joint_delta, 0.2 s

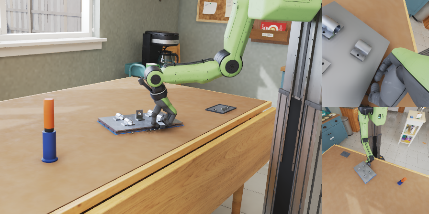R joints 2 8 82 -104 159, 355 -260 4, 26 8 -96, -90 -33 -28, 0, tips 18 36 106, 18 57 108, 7 45 63, -10 43 56. Torso joints 830. Base. Camera 657 1143 466, -20 -95 -25, -98 20 5

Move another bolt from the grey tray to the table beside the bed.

R497502521482500501t500500500i500502500m500499504r500499503 B500500500
